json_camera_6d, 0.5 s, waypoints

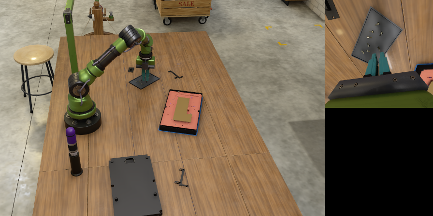R -90 -163 2012, -3 79 61, 100 5 -1, 10. Camera 1902, 3 -79 -61
{"arm": {"position": [-0.090, -0.163, 2.012], "rotation": [0.034, -0.607, 0.794, 0.999, 0.047, -0.007], "gripper": 0.010}}

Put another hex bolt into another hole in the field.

{"arm": {"position": [-0.086, -0.167, 2.048], "rotation": [-0.014, -0.610, 0.793, 0.999, 0.017, 0.031], "gripper": 0.014}}
